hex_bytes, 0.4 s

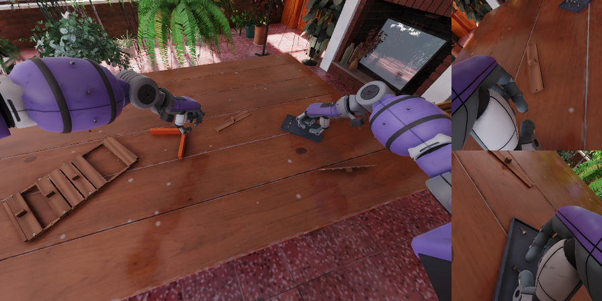R 302 461 484, -6 100 6, -76 -9 64, 5, tips 18 32 106, 18 61 108, 6 44 74, -10 40 66. L -106 397 425, 3 100 5, -63 6 -78, 5, tips 18 -33 106, 18 -61 108, 6 -43 74, -10 -41 66. Base. Head -17 50. Camera 474, 0 77 64, 100 0 0

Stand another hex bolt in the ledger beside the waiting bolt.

8387FE8817EC80F81CF3D800800800800800800800800800800800800800800800800800800F3E800800800800800800800800800800800800800800800800800
